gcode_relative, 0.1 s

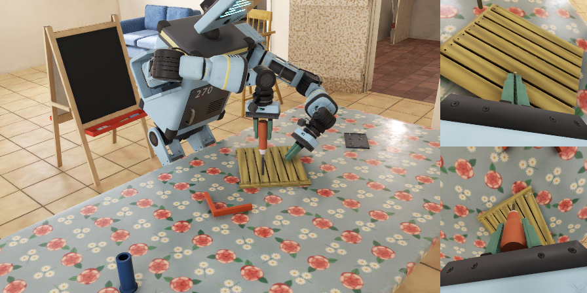R 521 -155 198, -1 1 -100, -87 -50 0, 34. L 492 33 31, -31 -68 -67, -91 42 0, 3. Base. Camera 1414 -1212 810, -66 62 -43, 70 71 -4

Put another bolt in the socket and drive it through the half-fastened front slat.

T1 G91 G1 X4.1 Y8.1 Z7.3 A1.5 B0.1 C0.0 S0.0
T2 G91 G1 X2.9 Y1.2 Z4.5 A-0.4 B0.2 C1.0 S5.4
